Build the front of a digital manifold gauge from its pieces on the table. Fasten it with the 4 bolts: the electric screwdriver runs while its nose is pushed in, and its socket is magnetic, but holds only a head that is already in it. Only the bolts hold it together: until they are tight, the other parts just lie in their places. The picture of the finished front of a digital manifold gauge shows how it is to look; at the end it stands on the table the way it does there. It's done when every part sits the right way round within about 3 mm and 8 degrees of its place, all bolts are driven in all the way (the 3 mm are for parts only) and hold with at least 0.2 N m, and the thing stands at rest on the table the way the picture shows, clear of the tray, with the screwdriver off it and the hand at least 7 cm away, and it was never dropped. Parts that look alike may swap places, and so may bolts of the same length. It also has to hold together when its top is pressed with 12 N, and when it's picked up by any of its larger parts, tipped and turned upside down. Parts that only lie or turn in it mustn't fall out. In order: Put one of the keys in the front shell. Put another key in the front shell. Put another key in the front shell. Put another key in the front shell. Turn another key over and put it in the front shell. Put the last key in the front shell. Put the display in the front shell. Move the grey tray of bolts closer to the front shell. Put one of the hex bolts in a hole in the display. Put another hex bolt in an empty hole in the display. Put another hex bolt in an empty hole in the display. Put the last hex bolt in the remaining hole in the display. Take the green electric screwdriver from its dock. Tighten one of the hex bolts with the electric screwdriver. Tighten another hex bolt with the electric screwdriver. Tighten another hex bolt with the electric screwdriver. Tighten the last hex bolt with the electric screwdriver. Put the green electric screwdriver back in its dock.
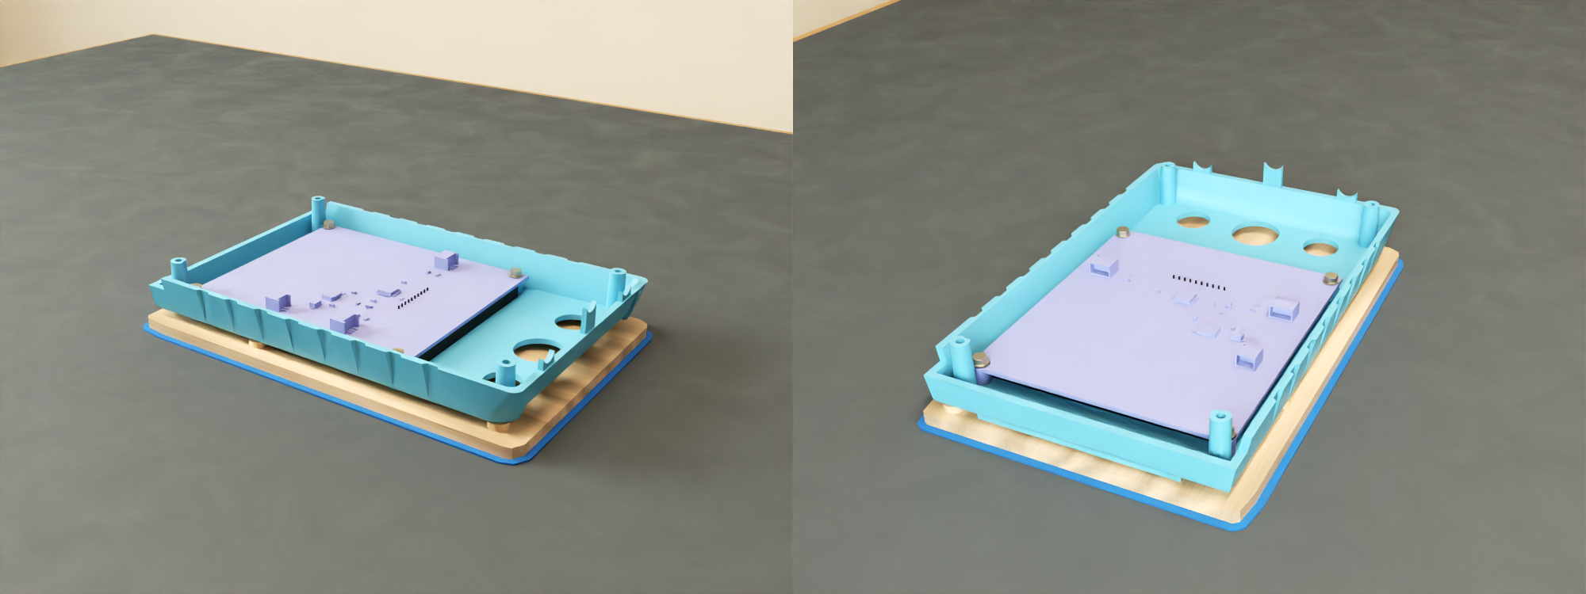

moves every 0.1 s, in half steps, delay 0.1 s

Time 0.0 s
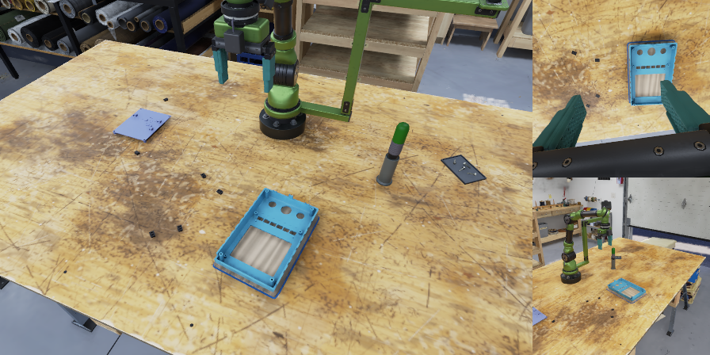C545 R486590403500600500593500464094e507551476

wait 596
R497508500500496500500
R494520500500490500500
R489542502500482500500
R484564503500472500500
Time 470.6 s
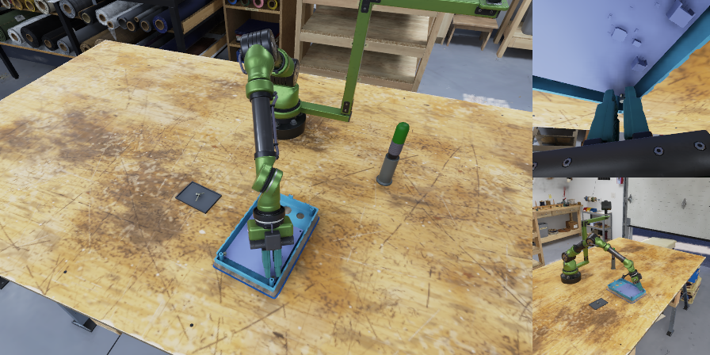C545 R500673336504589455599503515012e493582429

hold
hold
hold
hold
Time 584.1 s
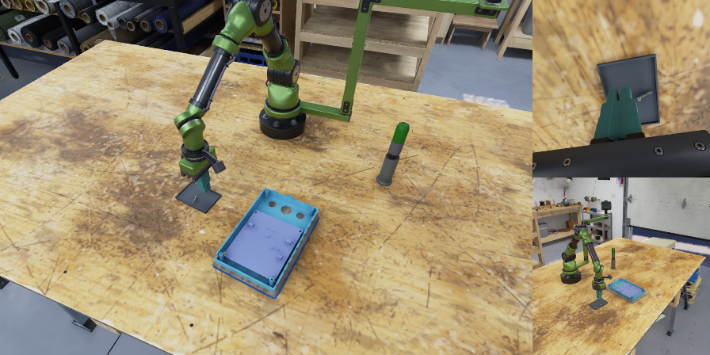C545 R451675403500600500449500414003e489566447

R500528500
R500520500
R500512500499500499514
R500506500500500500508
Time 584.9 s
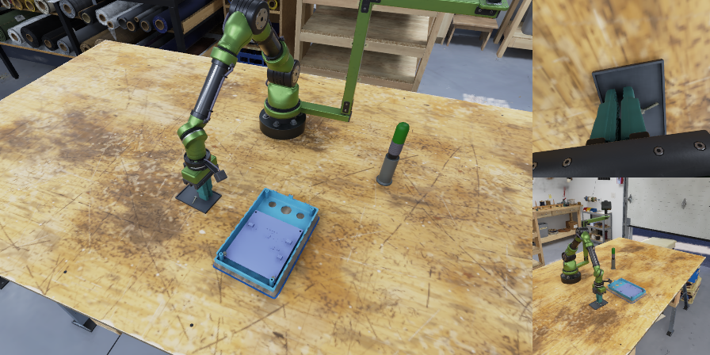C545 R451681403500600500449500414011e488568445

hold
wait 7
R500498500
R497490500
R496482501498500494504
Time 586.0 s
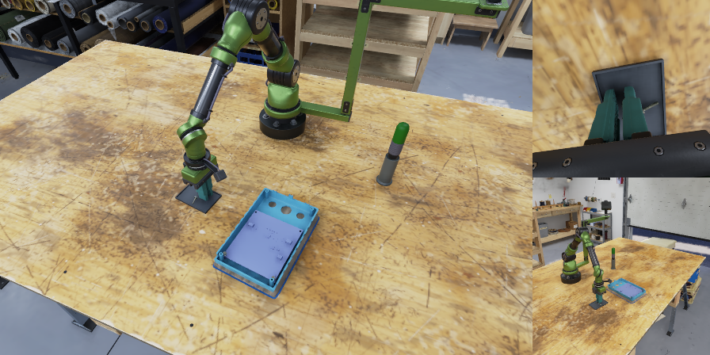C545 R452680403500600500449500414011e488568445

R488478508491500484500
R482478513485500474500
R478482514479500465500
R475486514477500462497
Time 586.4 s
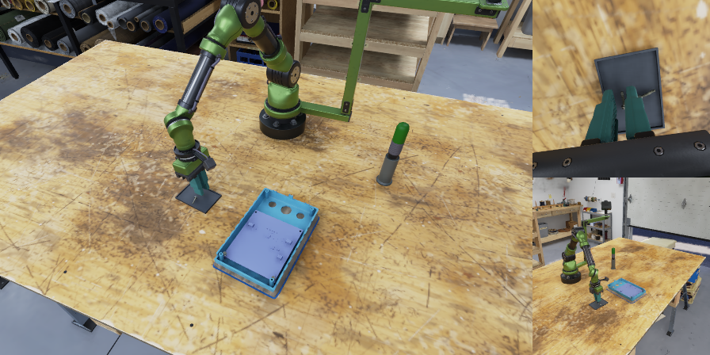C545 R449676405514599492449501414015e483567450

R472490514475500460500
R471492515475500460500
R474492515477500462500
R478492514479500465500
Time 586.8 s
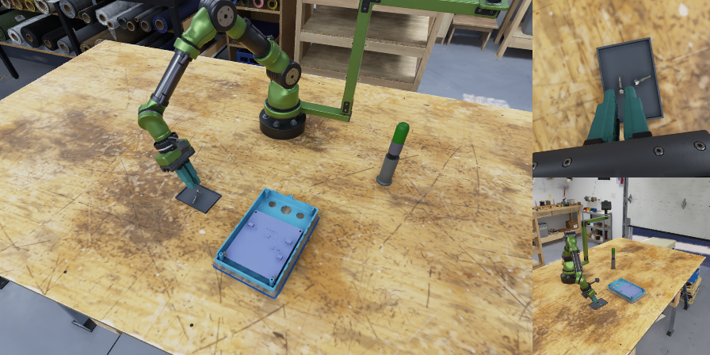C545 R443673408541588476449500414012e468571457

R484494509485500474500
R490496506488500484500
hold
hold
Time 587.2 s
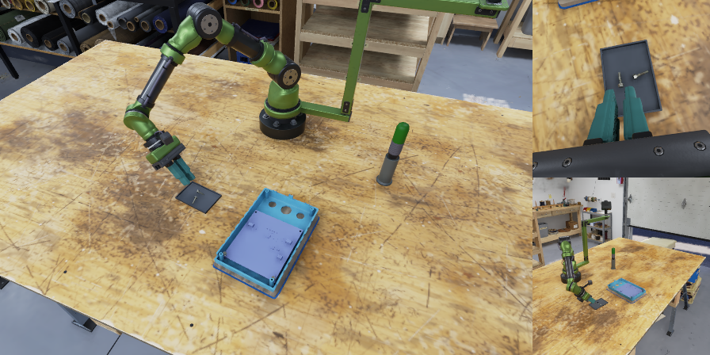C545 R440672410555576467449500414012e458578462

R500500500
hold
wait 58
R503502497499500496500
R509504495496500490500
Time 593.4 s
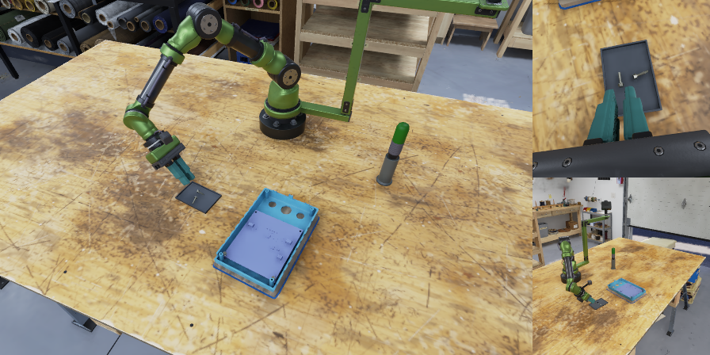C545 R440672410556576467449500414012e457578462

R516508491490500482500e475524511
R522510489484500476500
R522512486486500475500
R522514486489500478500
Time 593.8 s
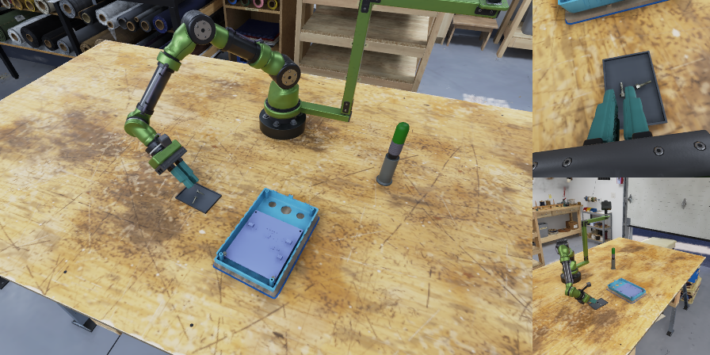C545 R444674407567563461449500414012e451584464

R519516488491500487500
R512514492495500494500
R506510495
R503504497
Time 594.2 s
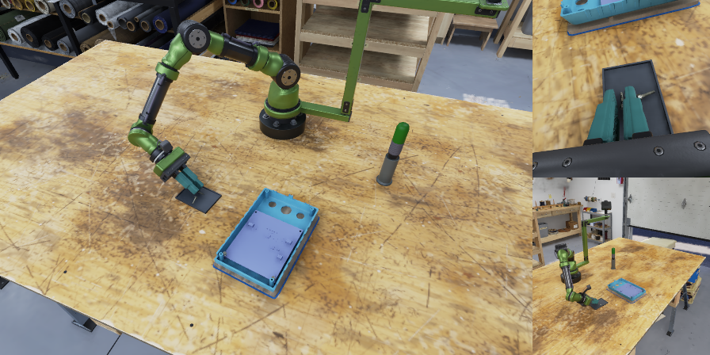C545 R447677406571557458449500414012e449588464

hold
R500500500500500500497
hold
hold
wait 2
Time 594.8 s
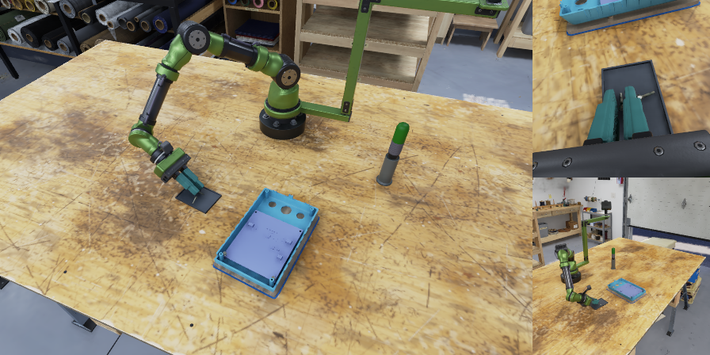C545 R447677406571557458449500414012e449588463

R500500500500500500497
hold
hold
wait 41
R500492500
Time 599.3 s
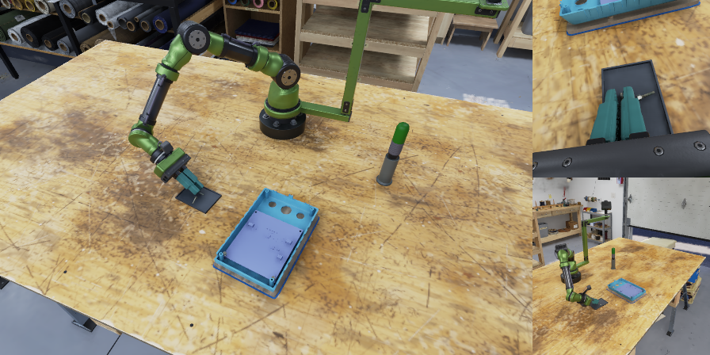C545 R447677406571557458449500414008e449588463

R500480500
R504462499503502503500
R510444494507506507500
R524446484513510518500
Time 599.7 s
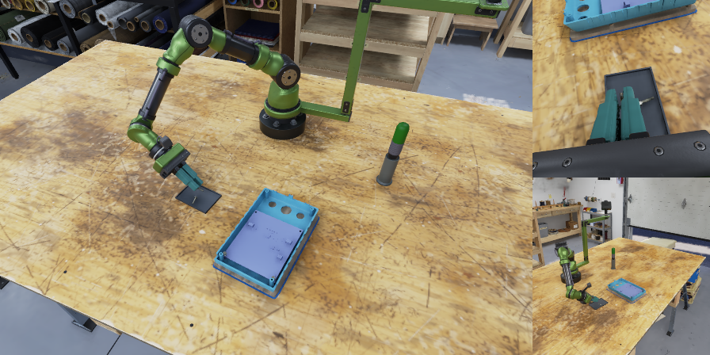C545 R447671405569559458448500415008e451585464

R538464477522516531500
R550482472529522539500
R553490469532524539500
R553492469533524537500
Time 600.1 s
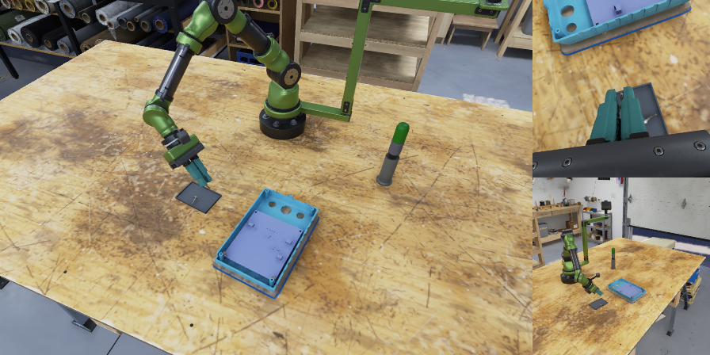C545 R457665399545582464435501424008e473566461

R553492469535524539500
R553494469536524538500
R553496469538524533500
R554496471539524532500
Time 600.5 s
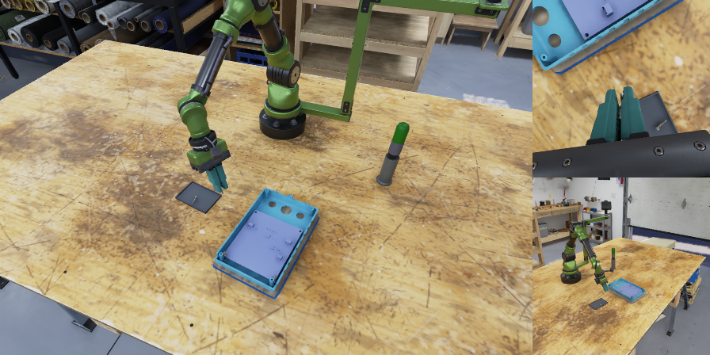C545 R467663394519596480424501434008e489560457

R556498469541524531500
R556500469542524529500
R557504471544524528500
R557506471544524528500
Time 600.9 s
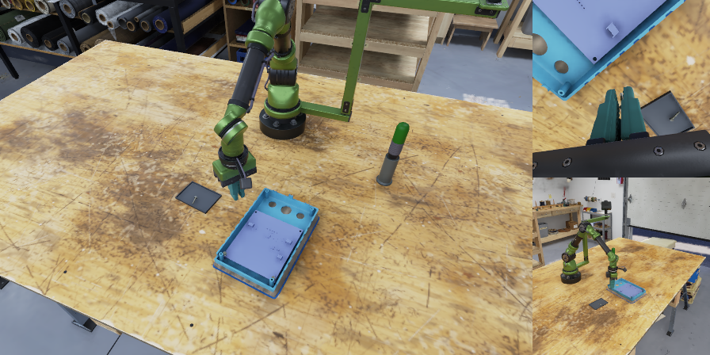C545 R479663387495600509414501449008e504564446

R556504469544522525500
R545512476539518519500
R529526485525514513500
R513532494514508506500
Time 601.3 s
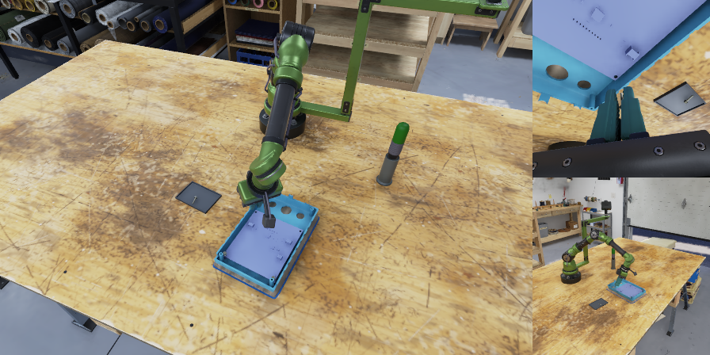C545 R489666381482590540407498463008e515581427

R506528500
R501518501
hold
hold
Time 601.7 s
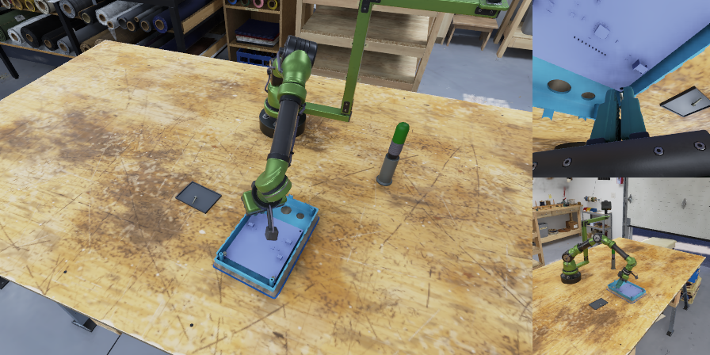C545 R490670381482589542407498464008e516584425

hold
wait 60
R500504500
R501506499
R500508497
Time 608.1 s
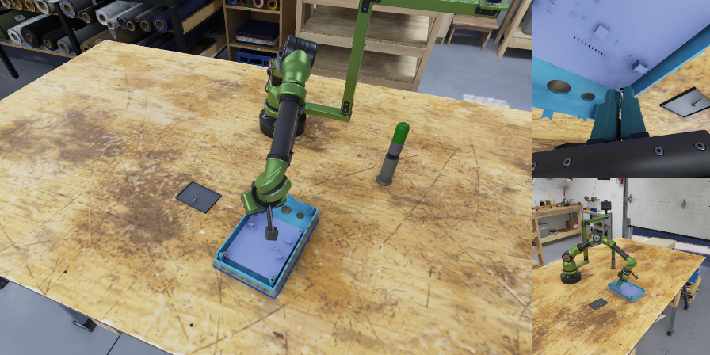C545 R490670381482589542407498464008e516584425

R500506497499498501500
R499506499
R500502500
hold
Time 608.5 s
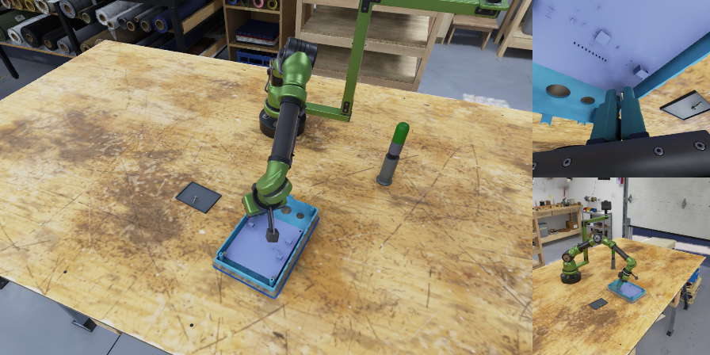C545 R490672381481589541407498463008e516585425

hold
R500502503
hold
R499504501
R499502499
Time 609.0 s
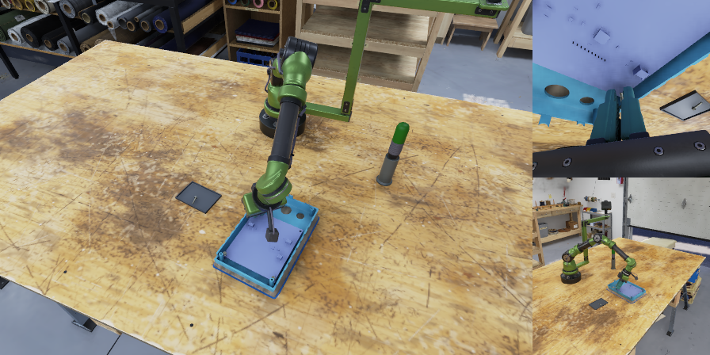C545 R490672381481589541407498463008e516585425

hold
hold
R501500499
hold
R500500500
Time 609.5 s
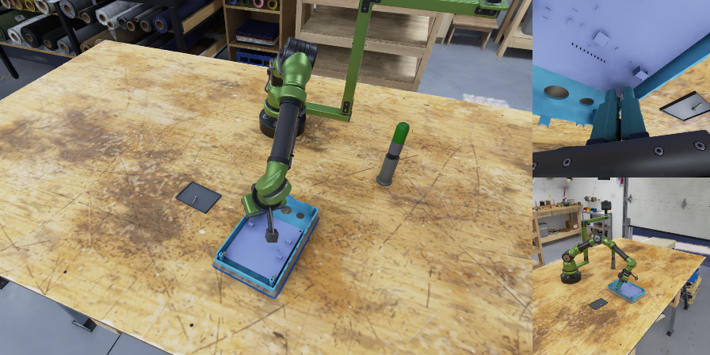C545 R490672381481589541407498463008e516585425

R500502500
hold
R497504500
hold
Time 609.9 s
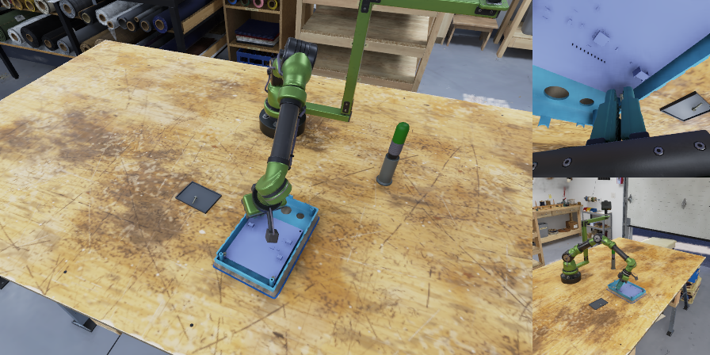C545 R490672381481589541407498463008e516585425

hold
hold
hold
hold
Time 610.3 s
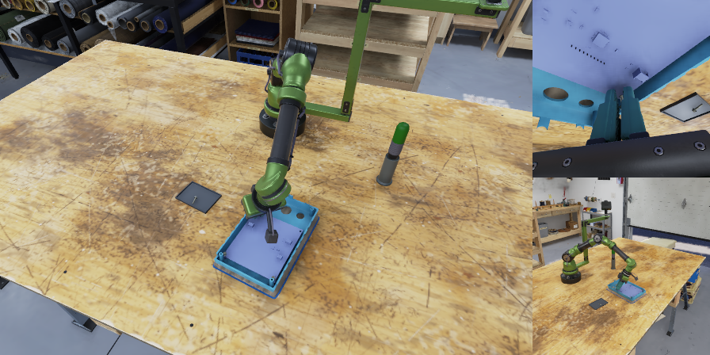C545 R490673381481589541407498463008e516585425

hold
hold
hold
hold
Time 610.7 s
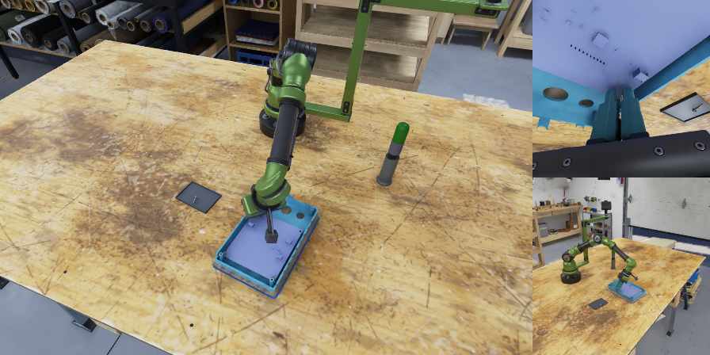C545 R490673381482589541407498463008e516585425

hold
hold
hold
hold
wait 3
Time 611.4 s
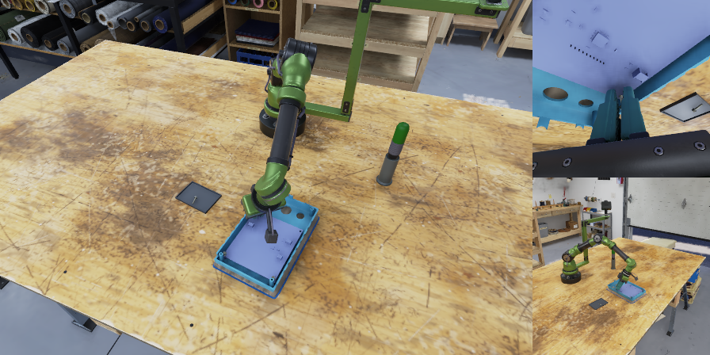C545 R490673381481589541407498463008e516585425

hold
hold
hold
hold
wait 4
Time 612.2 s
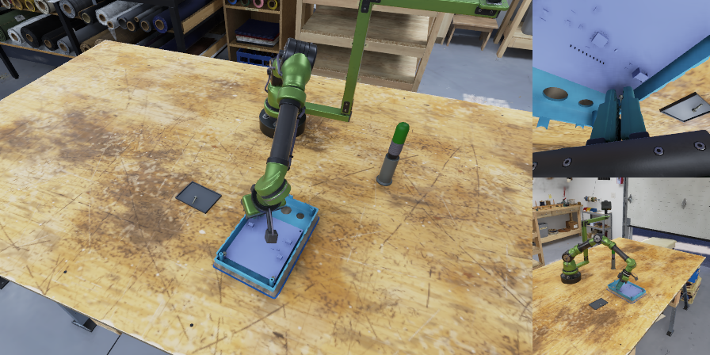C545 R490673381481589541407498463008e516585425

hold
hold
hold
hold
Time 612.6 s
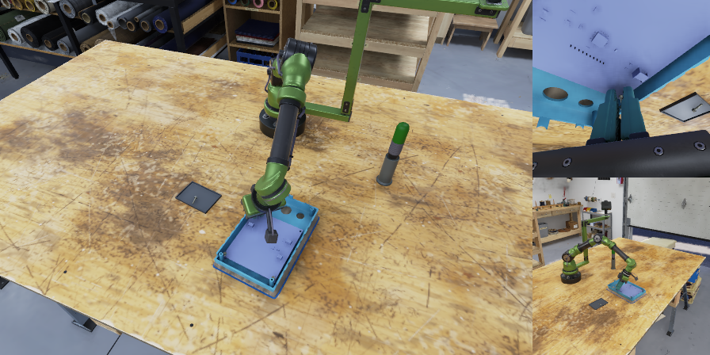C545 R490673381481589541407498463008e516585425

hold
hold
hold
hold
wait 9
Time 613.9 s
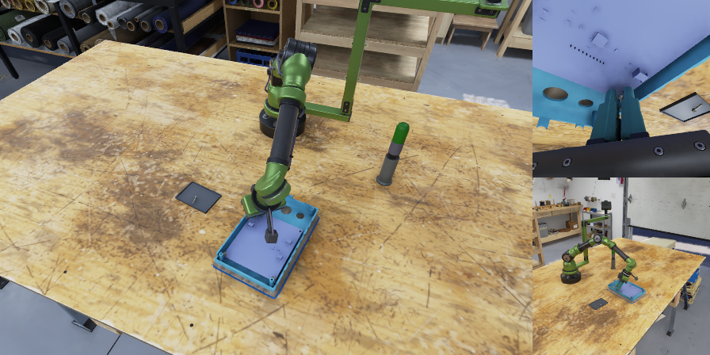C545 R490673381481589541407498463008e516585425

hold
hold
hold
hold
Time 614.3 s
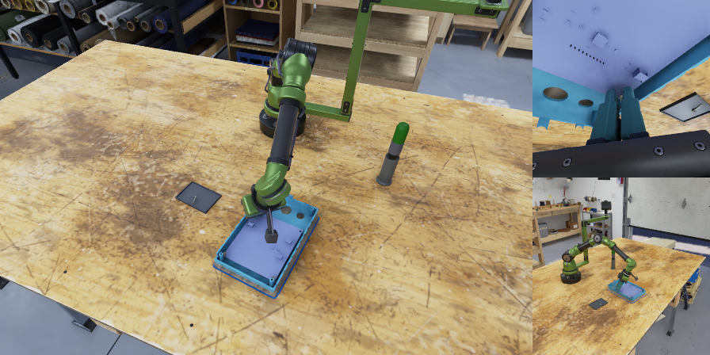C545 R490673381481589541407498463008e516585425

hold
hold
hold
hold
hold
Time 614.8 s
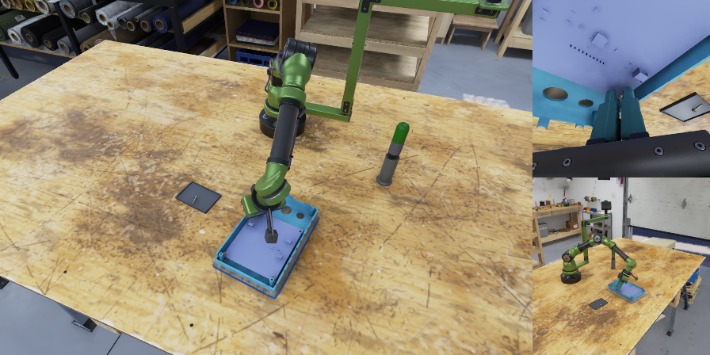C545 R490673381481589541407498463008e516585425

R500500500500500500504
hold
hold
hold
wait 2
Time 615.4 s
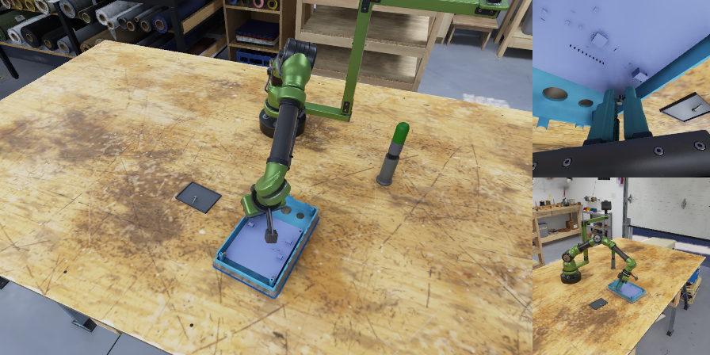C545 R490673381481589541407498463012e516585425

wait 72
R500498500
R494488502497502500500
R485482508490506498500
R466484519476514492500
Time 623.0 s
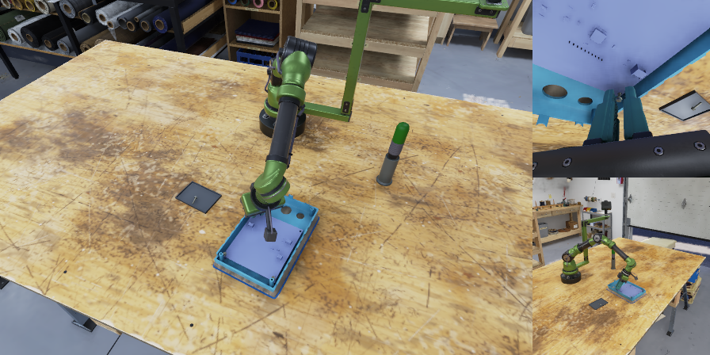C545 R488671382483590539406497465012e515583426

R450488531462522488500e455424561
R438490536454526487500
R434492537450526489500
R433494538448526490500
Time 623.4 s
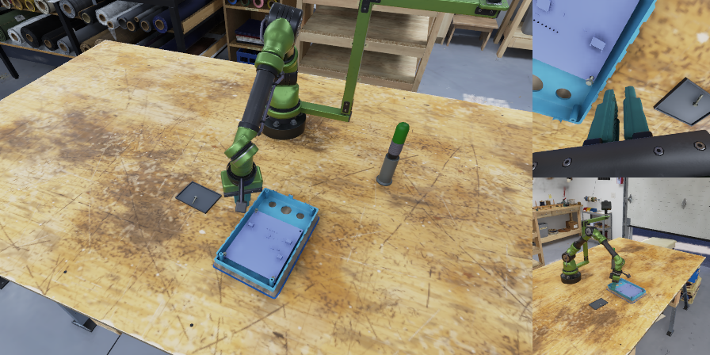C545 R476669389496599511402497483012e505567441

R434496537448526493500
R434500537449526494500
R436500536452526497500
R443500529459522502500
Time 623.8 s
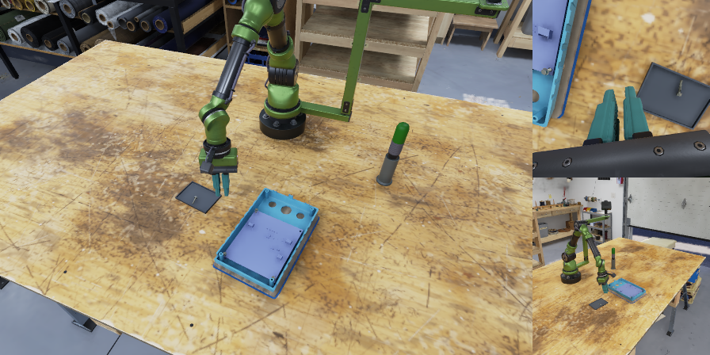C545 R464669396499598478400499500012e499560453

R453502523466518504500
R459502520470516502500
R466502519474514501500
R474502515479510503500e457502539
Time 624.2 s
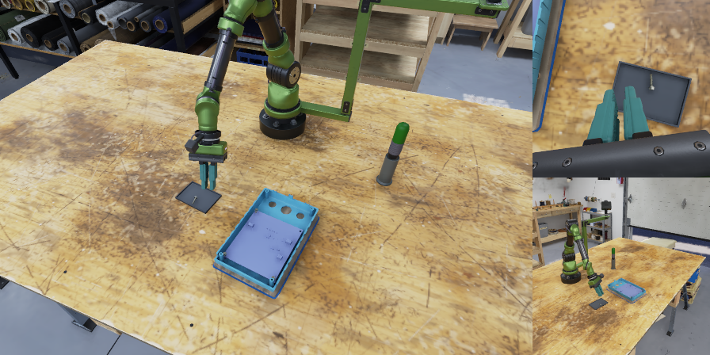C545 R454669401493589455401499514012e489557464

R478504511483508502500
R478504511484508503500
R479504513486508502500
R479504516486508502500
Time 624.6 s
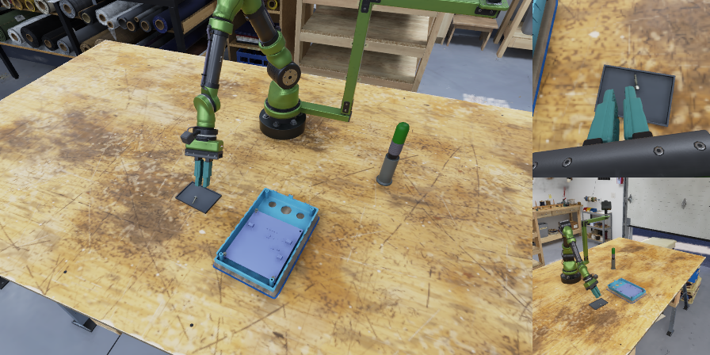C545 R450670404488582445402500520012e480558473

R480508510486508502500
R483516507489506502500
R490516504491504502500e485510489
hold
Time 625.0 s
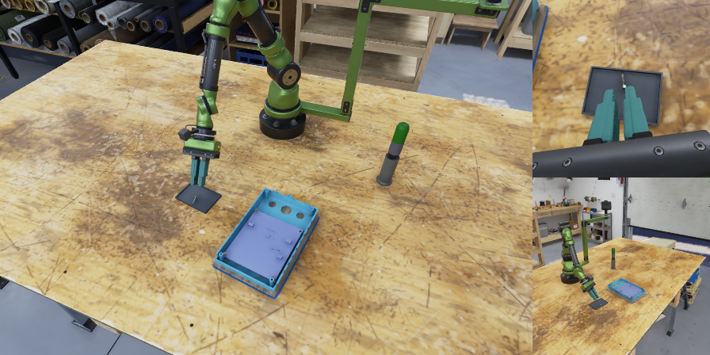C545 R446672406484576437403501525012e477560471

hold
hold
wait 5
R499500501
hold
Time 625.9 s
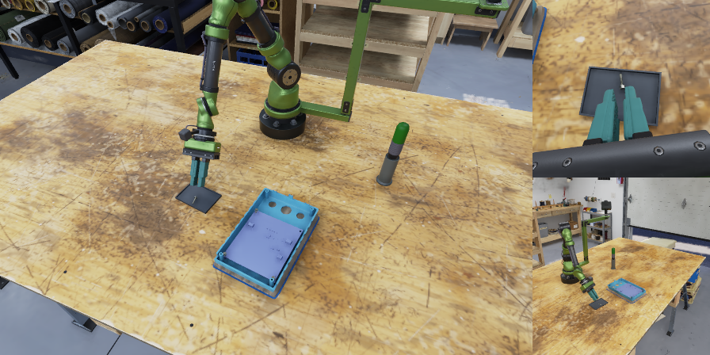C545 R446672406484576437403500526012e477560471

hold
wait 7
R499502496497500500500
R498504491491500502500
R497506484483500505500
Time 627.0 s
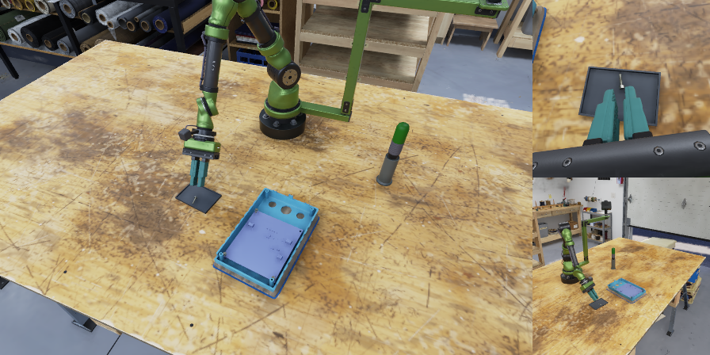C545 R445673405484575436403501526012e476561470

R494510478474500507500
R493514477473500508500
R491518478475500508500
R494516481483500505500
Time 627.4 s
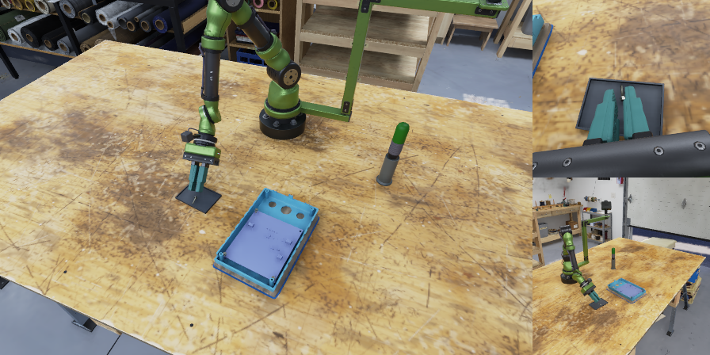C545 R444675402481564425403500525012e471565466

R497514487491502502500
R499508493
R500504497
hold
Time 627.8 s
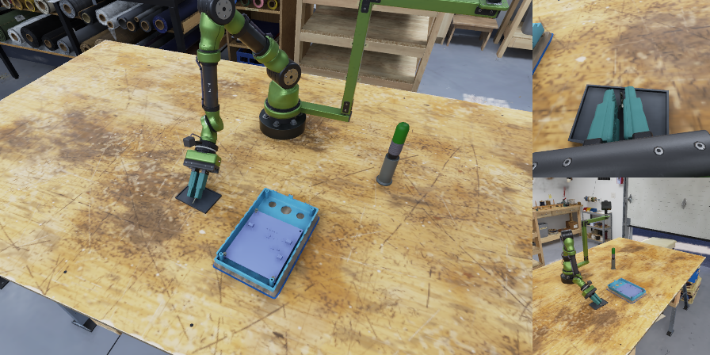C545 R443677399478557421403500526012e466570462

R500500500500500500497
R500500500500500500497
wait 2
R500500500500500500497
R500500500500500500497
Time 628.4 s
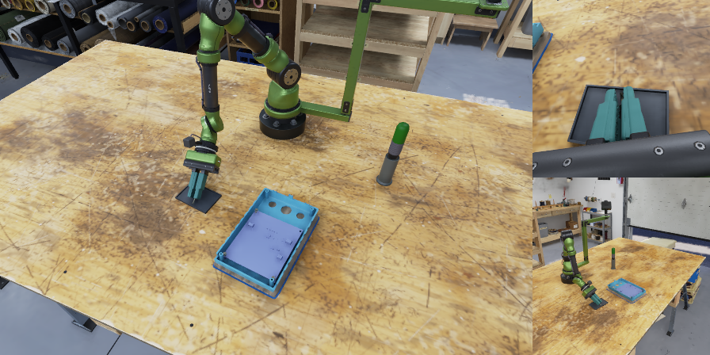C545 R443678399478557421404500526009e466570462

hold
hold
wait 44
R500496500
R500486500
